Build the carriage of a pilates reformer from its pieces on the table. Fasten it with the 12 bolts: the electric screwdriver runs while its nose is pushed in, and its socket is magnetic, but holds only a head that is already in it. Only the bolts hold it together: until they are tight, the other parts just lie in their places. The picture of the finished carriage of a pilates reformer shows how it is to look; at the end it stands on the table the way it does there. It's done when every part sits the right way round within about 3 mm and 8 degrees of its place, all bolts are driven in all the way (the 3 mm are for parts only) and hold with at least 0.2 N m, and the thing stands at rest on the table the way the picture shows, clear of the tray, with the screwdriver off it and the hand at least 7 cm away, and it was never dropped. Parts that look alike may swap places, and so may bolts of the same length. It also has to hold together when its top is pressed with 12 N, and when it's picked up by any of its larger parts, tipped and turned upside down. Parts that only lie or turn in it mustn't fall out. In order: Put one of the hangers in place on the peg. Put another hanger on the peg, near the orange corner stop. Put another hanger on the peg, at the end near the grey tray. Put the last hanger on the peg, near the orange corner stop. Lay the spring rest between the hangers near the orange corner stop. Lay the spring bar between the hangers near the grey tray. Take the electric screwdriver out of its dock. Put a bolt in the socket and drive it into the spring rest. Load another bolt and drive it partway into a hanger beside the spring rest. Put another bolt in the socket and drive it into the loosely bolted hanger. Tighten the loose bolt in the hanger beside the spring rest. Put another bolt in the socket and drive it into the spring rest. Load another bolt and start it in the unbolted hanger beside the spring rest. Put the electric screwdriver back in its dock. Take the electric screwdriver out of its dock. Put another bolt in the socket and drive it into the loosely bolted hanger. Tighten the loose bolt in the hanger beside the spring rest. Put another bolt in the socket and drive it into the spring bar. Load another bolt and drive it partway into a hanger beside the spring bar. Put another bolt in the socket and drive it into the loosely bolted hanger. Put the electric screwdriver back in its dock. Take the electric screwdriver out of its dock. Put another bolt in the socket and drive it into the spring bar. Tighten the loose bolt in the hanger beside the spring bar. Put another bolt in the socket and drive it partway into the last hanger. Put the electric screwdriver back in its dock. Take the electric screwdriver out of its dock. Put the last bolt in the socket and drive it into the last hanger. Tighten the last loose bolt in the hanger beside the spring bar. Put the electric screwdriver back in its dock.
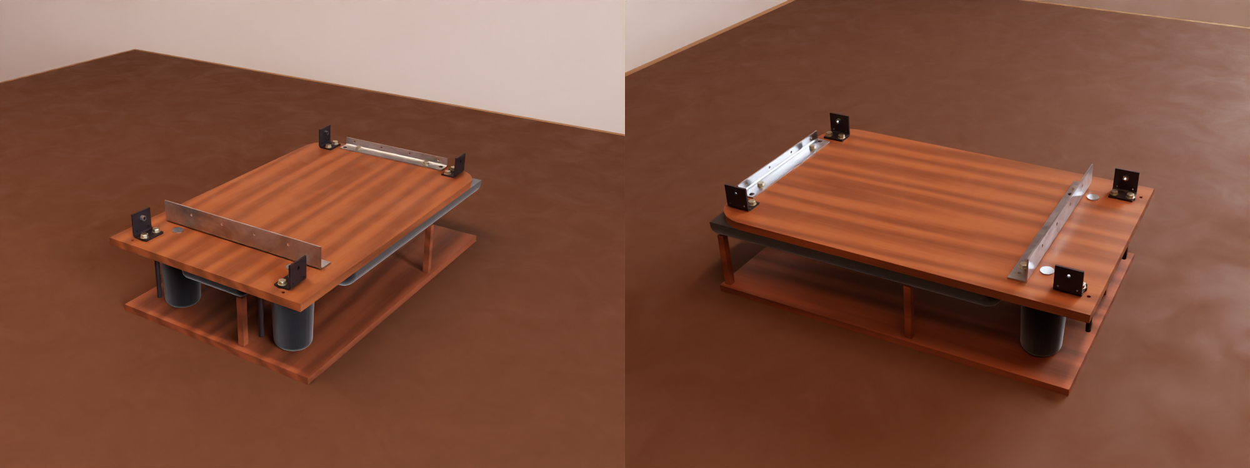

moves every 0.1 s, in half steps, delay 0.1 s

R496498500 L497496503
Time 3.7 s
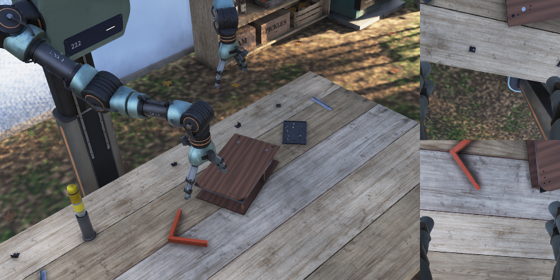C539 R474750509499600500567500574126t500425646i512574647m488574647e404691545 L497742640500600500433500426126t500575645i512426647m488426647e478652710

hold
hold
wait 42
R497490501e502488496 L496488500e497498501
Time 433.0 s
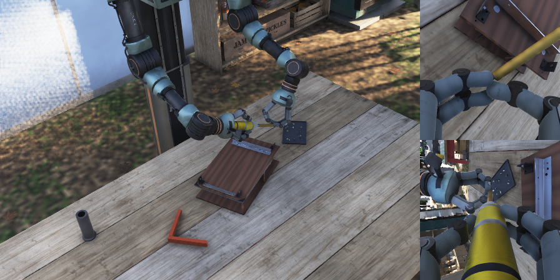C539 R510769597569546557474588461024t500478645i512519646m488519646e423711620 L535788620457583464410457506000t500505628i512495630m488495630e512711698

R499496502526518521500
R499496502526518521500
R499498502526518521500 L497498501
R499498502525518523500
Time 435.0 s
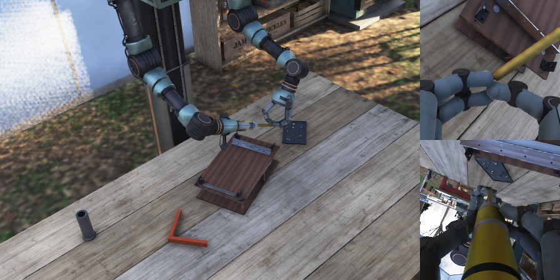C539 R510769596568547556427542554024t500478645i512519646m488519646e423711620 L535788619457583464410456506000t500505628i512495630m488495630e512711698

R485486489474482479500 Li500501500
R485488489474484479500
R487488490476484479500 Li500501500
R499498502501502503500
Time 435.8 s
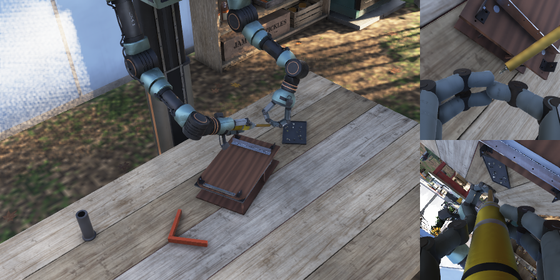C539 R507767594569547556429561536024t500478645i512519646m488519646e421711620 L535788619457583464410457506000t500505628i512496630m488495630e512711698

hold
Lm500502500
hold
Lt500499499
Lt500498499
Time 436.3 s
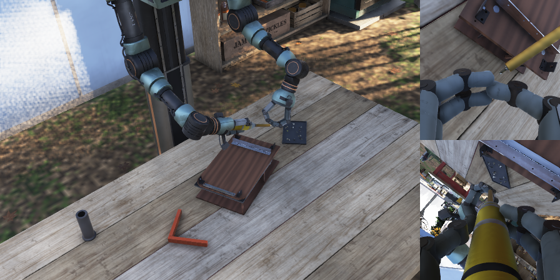C539 R507767594569547556429561536024t500478645i512519646m488519646e420711620 L535788619457583464410457506000t500505628i512496630m488496630e512711698

Li500501500
hold
hold
hold
Li500501499
Lm500502499
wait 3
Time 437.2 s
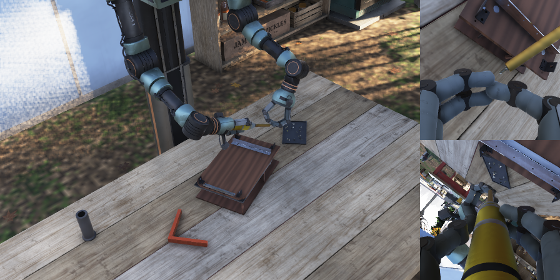C539 R507767594569547556429561536024t500478645i512519646m488519646e421711620 L535788619457583464410457506000t500505628i512496629m488496630e512711698

hold
hold
hold
hold
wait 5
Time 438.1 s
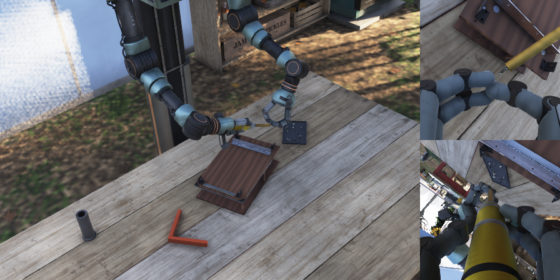C539 R507767594569547556429561536024t500478645i512519646m488519646e421711620 L535788619457583464410457506000t500505628i512496629m488496630e512711698

hold
hold
hold
hold
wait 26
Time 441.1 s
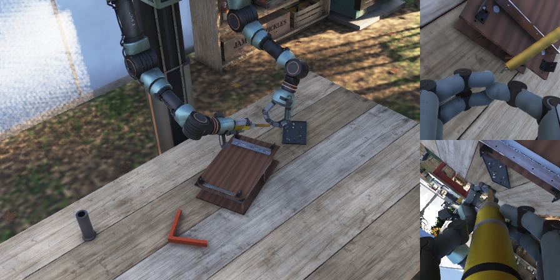C539 R507767594569547556429561536024t500478645i512519646m488519646e421711620 L535788619457583464410457506000t500505628i512496629m488496630e512711698

hold
hold
hold
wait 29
R497486501 L505504504502502496500t500499500m500501499
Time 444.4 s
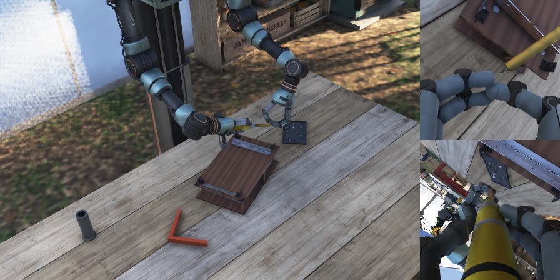C539 R507767594569547556429561536024t500478645i512519646m488519646e421711620 L535788619457583464410457506000t500505628i512496629m488496630e512711698

R496468498499498502500 L513514510509502489500t500503501i500497501m500498500
R489448489493496512500 L525530517515506478500t500506501i500494501m500494500
R477432473484492528500 L538546522521510470500t500507501i500493501m500494501
R462432452475494544500 L551552528526516463500
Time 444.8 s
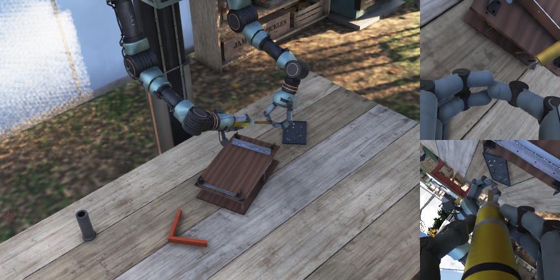C539 R505759592564554555425557532024t500478645i512519646m488519646e419711620 L539793622466590472406467506000t500509629i512493630m488493630e513711694

R454448433472500553500 L558550533530522458500
R450468423469506554500 L559544531528526458500m500499500
R447476420468512552500 L557534525526528459500
R445478419467520549500 L546524519523526466500
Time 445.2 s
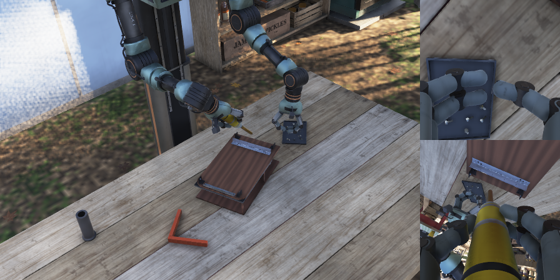C539 R495751577538584539408530524024t500478645i512519646m488519646e423709615 L553804628492600496402493519006t500512630i512489631m488490631e515708686

R442478420466526546500 L532516511516520476500
R443482424467530543500m500479491 L517510507509512484500
R443488429467532538500 L507504505
R453502446473528530500
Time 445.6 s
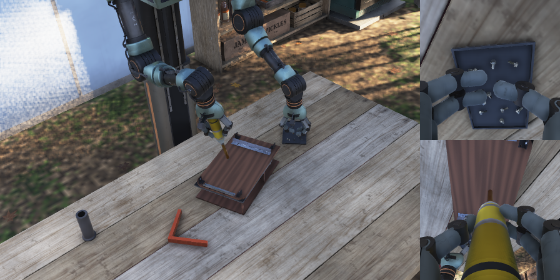C539 R482748559512599512408506539024t500478645i512519646m488519646e426708612 L559808630509599506405506531006t500512630i512489631m488489631e516706682

R472518469484518517500 L499496502500500500500
R486520486492508510500
R495510496
hold
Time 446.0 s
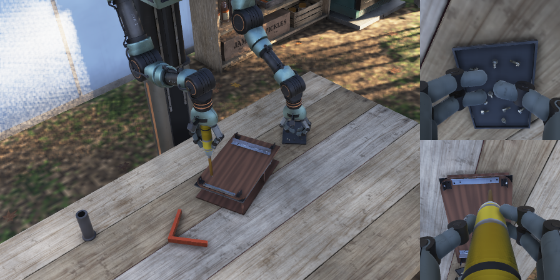C539 R476751552501600501413500549024t500478645i512518646m488519646e426708612 L559808630509599506405507531006t500512630i512489631m488489631e516706682

hold
hold
hold
hold
hold
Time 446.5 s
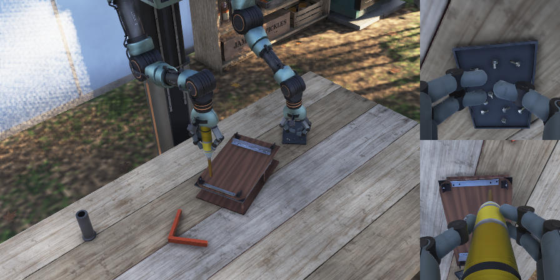C539 R476751552500600500413500549024t500478645i512518646m488519646e426708612 L559808630509599506405507531006t500512630i512489631m488489631e516706682

hold
hold
hold
hold
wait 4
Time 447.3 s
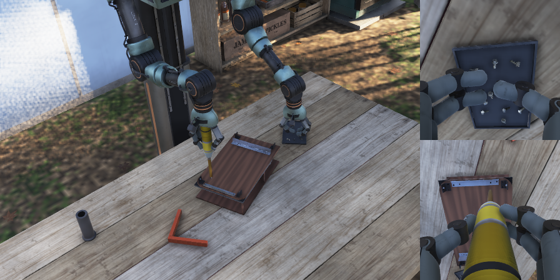C539 R476752552500600500413500548024t500478645i512518646m488519646e426708612 L559808630509599506405506531006t500512630i512489631m488489631e516706682

hold
hold
hold
hold
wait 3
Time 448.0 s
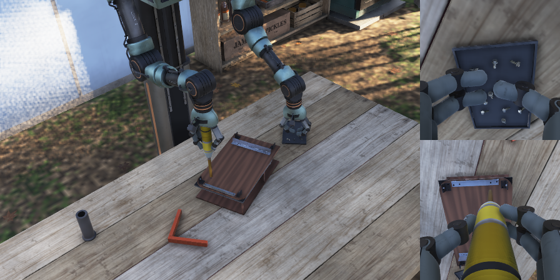C539 R476752552500600500413500548024t500478645i512518646m488519646e426708612 L559808630509599506405506531006t500512630i512489631m488489631e516706682

hold
hold
hold
hold
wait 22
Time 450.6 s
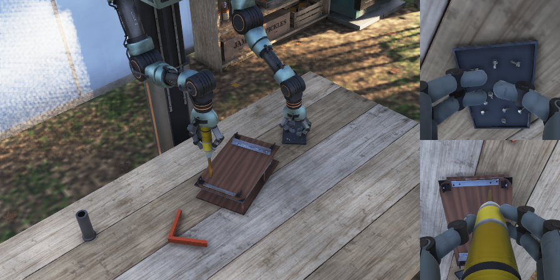C539 R476752552500600500413500548024t500478645i512518646m488519646e426708612 L559808630509599506405506531006t500512630i512489631m488489631e516706682

hold
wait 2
R496496500
R492502494
R487508488
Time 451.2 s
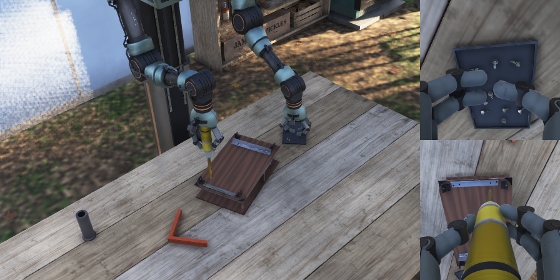C539 R476752551500600500413500548024t500478645i512518646m488519646e425708612 L559808630509599506405506531006t500512630i512489631m488489631e516706682

R487512488500502500500
R492514492
R496512498
R499508502
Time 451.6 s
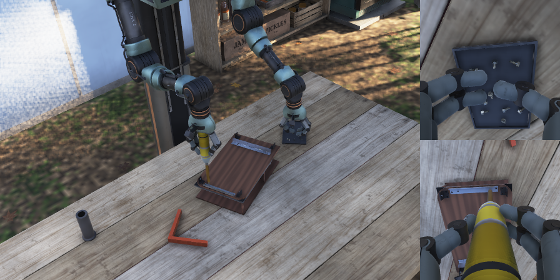C539 R474756549500600501413500549024t500478645i512518646m488519646e424708610 L559808630509599506405506531006t500512630i512489631m488489631e516706682

R498502504
hold
hold
hold
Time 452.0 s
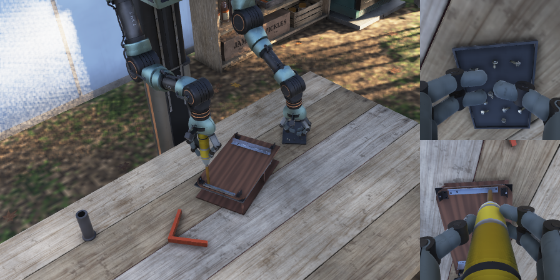C539 R474757549500600501413500549024t500478645i512518646m488519646e424708610 L559808630509599506405506531006t500512630i512489631m488489631e516706682

hold
hold
hold
hold
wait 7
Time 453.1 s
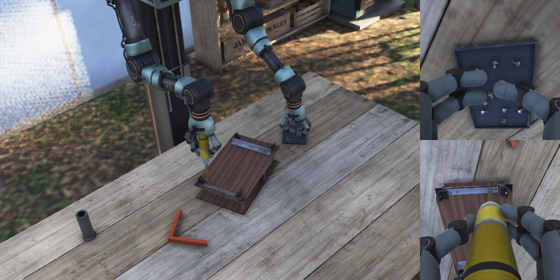C539 R474757549500600501413500549024t500478645i512518646m488519646e424708610 L559808630509599506405506531006t500512630i512489631m488489631e516706682

hold
hold
hold
hold
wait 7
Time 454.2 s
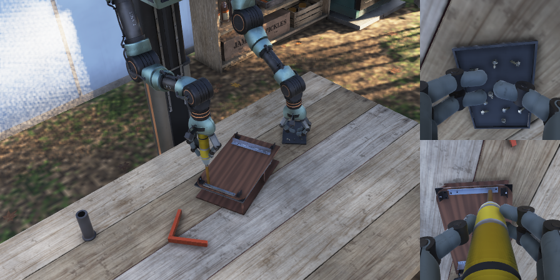C539 R474757549500600501413500549024t500478645i512518646m488519646e424708610 L559808630509599506405506531006t500512630i512489631m488489631e516706682

hold
hold
hold
hold
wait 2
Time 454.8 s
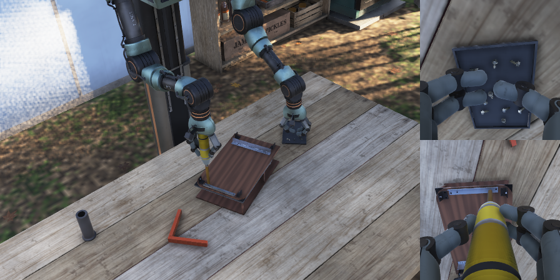C539 R474757549500600501413500549024t500478645i512518646m488519646e424708610 L559808630509599506405506531006t500512630i512489631m488489631e516706682

hold
hold
hold
hold
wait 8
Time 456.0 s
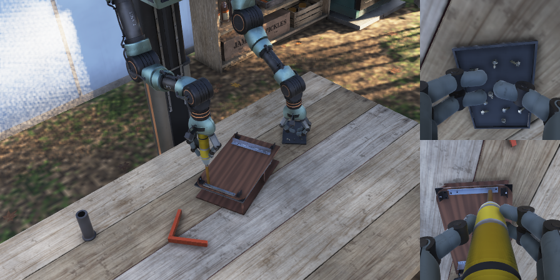C539 R474757549500600501413500549024t500478645i512518646m488519646e424708610 L559808630509599506405506531006t500512630i512489631m488489631e516706682

hold
hold
hold
hold
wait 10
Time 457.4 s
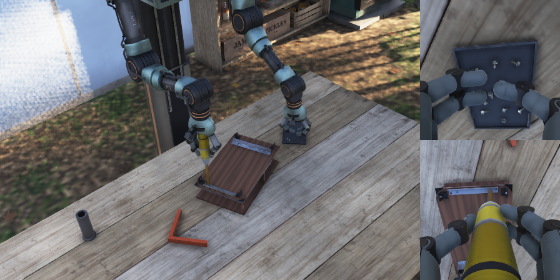C539 R474757549500600501413500549024t500478645i512518646m488519646e424708610 L559808630509599506405506531006t500512630i512489631m488489631e516706682

hold
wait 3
R501498503
R501500503
hold
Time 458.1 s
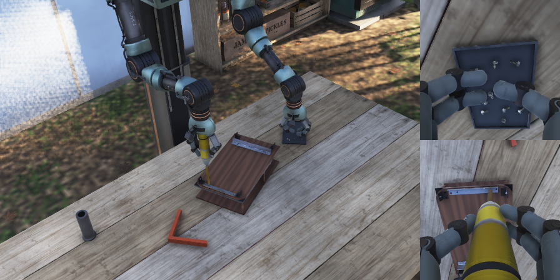C539 R474757549500600501413500549024t500478645i512518646m488519646e424708611 L559808630509599506405506531006t500512630i512489631m488489631e516706682

R499498502
hold
R499498502
R499500502
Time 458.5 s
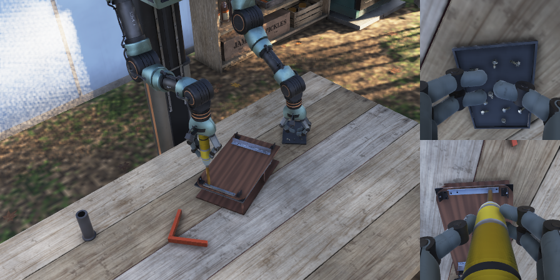C539 R474758549500600501413500549024t500478645i512518646m488519646e424708610 L559808630509599506405506531006t500512630i512489631m488489631e516706682

hold
hold
hold
hold
hold
R498496504
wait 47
R499498502
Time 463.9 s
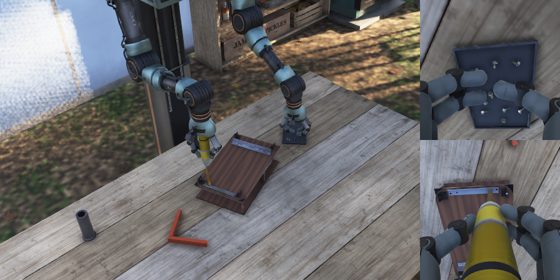C539 R474758549500600501413500549024t500478645i512518646m488519646e424708611 L559808630509599506405506531006t500512630i512489631m488489631e516706682

hold
R499498502
hold
hold
hold
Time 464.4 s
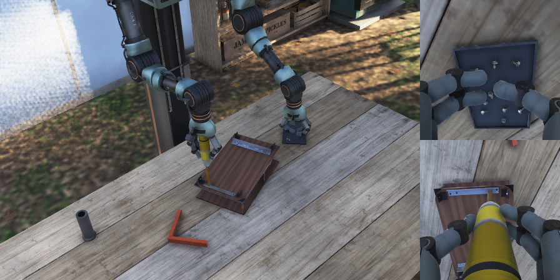C539 R474759549500600501413500549024t500478645i512518646m488519646e424708611 L559808630509599506405506531006t500512630i512489631m488489631e516706682

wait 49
R499498502
hold
R498498504
hold
hold
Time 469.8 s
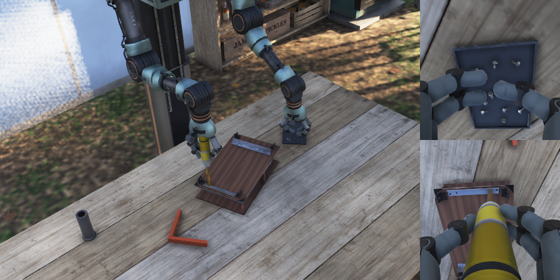C539 R474759549500600501413500549024t500478645i512518646m488519646e424708611 L559808630509599506405506531006t500512630i512489631m488489631e516706682

R499496502
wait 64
R499498502
hold
hold
hold
hold
hold
hold
hold
hold
hold
hold
hold
hold
hold
hold
hold
hold
hold
hold
hold
hold
hold
hold
hold
hold
hold
hold
hold
hold
hold
hold
hold
hold
hold
hold
hold
hold
hold
hold
hold
hold
hold
hold
hold
hold
hold
hold
hold
R499500502
R498502504
R498506504
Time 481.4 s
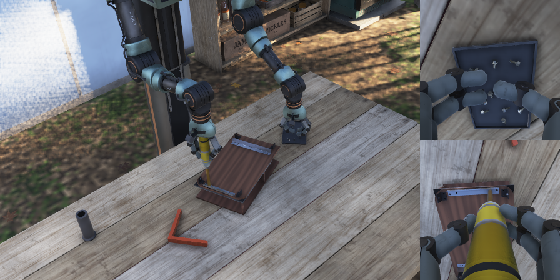C539 R474759549500600500413500549023t500478645i512518646m488519646e424708611 L559808630509599506405506531006t500512630i512489631m488489631e516706682

R499508502m500479492
R499506502
hold
hold
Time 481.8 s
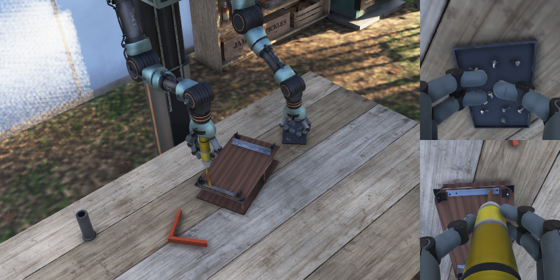C539 R474760549500600500413500549023t500478645i512519646m488519646e424708611 L559808630509599506405506531006t500512630i512489631m488489631e517706681

R498508504t500519493i500486496m500485495
R498510504t500506498i500496499m500495499
R498510504t500499500i500501500m500501500
R498512504m500499500
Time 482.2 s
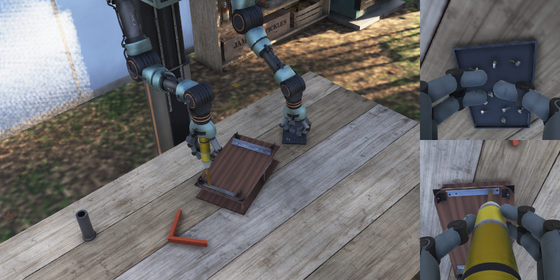C539 R474760549500600500413500549026t500477645i512520646m488521647e424708611 L559808631509599506405507531006t500512630i512489631m488489631e517706681

R497514503t500501500i500499500m500499500
R498514504
R498516506i500499500m500498499
R498518506t500505499i500497500m500495499
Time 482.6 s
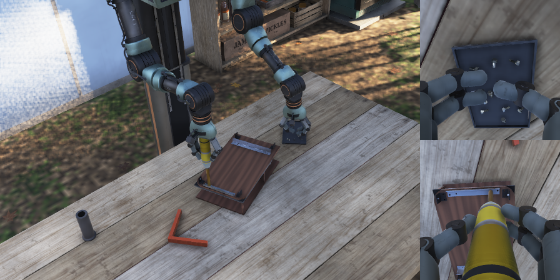C539 R475761549500600500413500549027t500477645i512520646m488521647e424708611 L559808631509599506405507531006t500512630i512489631m488489631e517706681

R498518506
R498518506
Rt500507498i500495499m500493498
R496518505t500516494i500488496m500486495
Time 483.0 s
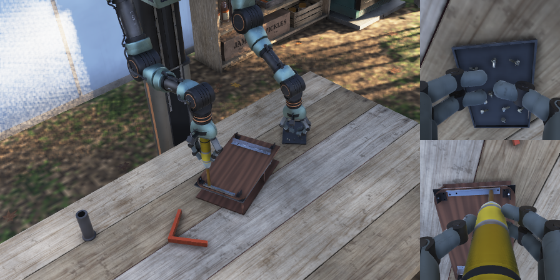C539 R475761549500600500413500549026t500478645i512521646m488521646e425708611 L559808631509599506405507531006t500512630i512489631m488489631e517706681

R496518505501500498500t500525489i500481493m500479492
R496518505t500525489i500480493m500479492
Rt500524489
hold
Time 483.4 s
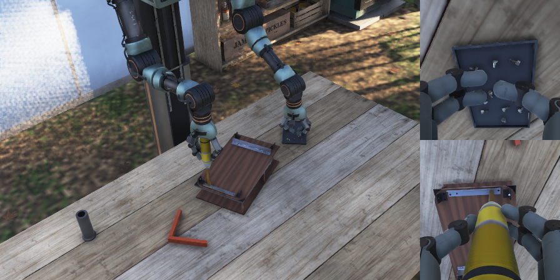C539 R475761549501600499413501549024t500479645i512520646m488521646e424708611 L559808631509599506405507531006t500512630i512489631m488489631e517706681

hold
hold
hold
hold
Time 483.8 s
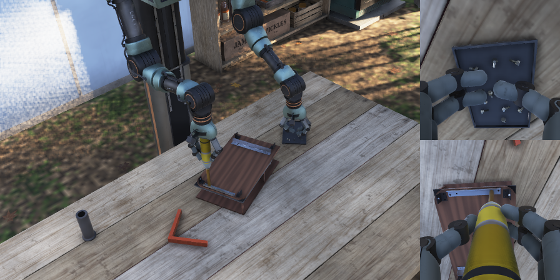C539 R475761549501600499413501549024t500479645i512520646m488521646e424708611 L559808631509599506405507531006t500512630i512489631m488489631e517706681

R496516505
hold
R496516505
hold
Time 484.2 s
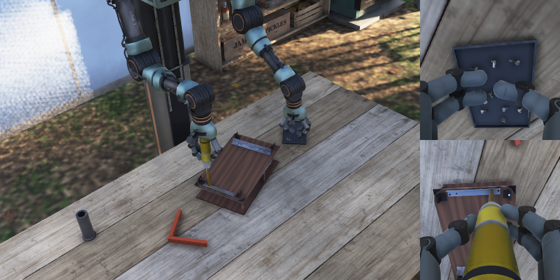C539 R475762549501600499413501549024t500479645i512520646m488521646e424708611 L559808631509599506405507531006t500512630i512489631m488489631e517706681

hold
R496518505
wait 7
R496520505
R496518505
R496514505
R497510503
R497506503
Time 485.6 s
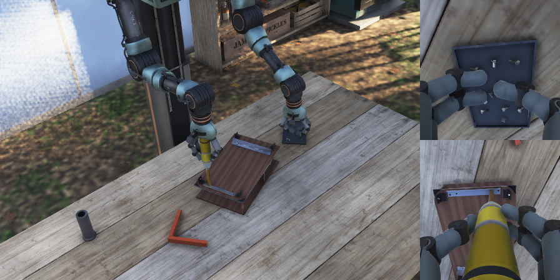C539 R475762549501600499413501549024t500479645i512520646m488521646e424708611 L559808631509599506405507531006t500512630i512489631m488489631e517706681

R496502505
R498496506
R498496506
R498498504
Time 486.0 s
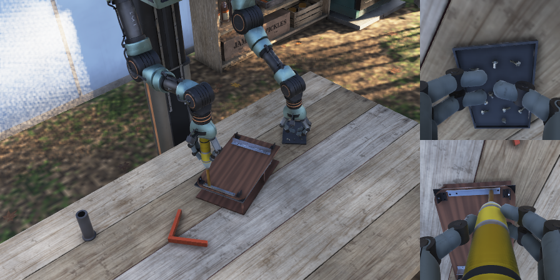C539 R475761549501600499413501549024t500479645i512520646m488520646e424708612 L559808630509599506405506531006t500512630i512489631m488489631e516706682

R498500504
hold
hold
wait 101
R498496504 L500498506500496500500
